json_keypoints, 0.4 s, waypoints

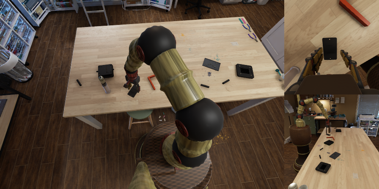R 508 208 53, -1 -1 -100, -57 -82 1, 67. Base. Camera 38 189 958, 42 -4 -91, -9 -100 0
{"arm": {"points": [509.3, 209.2, 173.3, 533.1, 244.3, 52.8, 483.6, 172.4, 53.8]}, "base": [0.0, 0.0, 0.000]}

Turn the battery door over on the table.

{"arm": {"points": [507.9, 214.9, 143.9, 533.1, 251.6, 24.2, 482.9, 180.1, 23.7]}, "base": [0.0, 0.3, 0.000]}
